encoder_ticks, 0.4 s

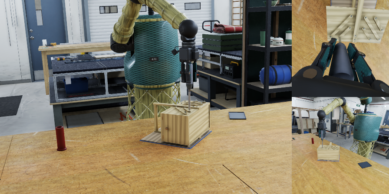R joints 129 -14 23 66 -11 -63 -14, 868 133 326, 0 0 -100, -69 72 0, 32. Torso joints 672. Base. Camera 2517 -99 626, -97 1 -22, 3 100 -5
3513,1890,2311,2798,1923,1336,1893,32,672,0,0,2048

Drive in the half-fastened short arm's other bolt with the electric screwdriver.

3513,1893,2312,2802,1924,1339,1891,23,672,0,0,2048
